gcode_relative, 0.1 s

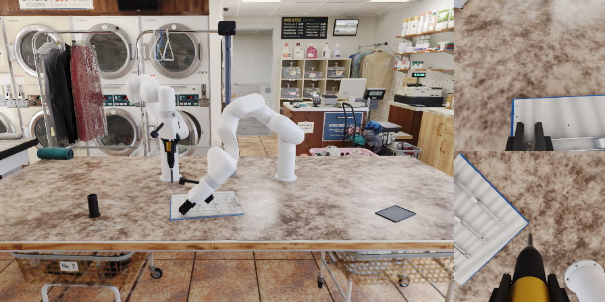R 295 -279 247, 0 2 -100, -57 -82 -1, 35. L 528 -185 44, 8 -70 -71, -99 -11 0, 10. Camera 1715 -6 627, -96 0 -27, 0 100 0

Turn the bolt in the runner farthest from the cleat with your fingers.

T1 G91 G1 X0.0 Y0.0 Z0.0 A0.0 B0.0 C0.0 S0.0
T2 G91 G1 X-0.9 Y-0.5 Z0.1 A0.0 B0.2 C3.4 S10.0
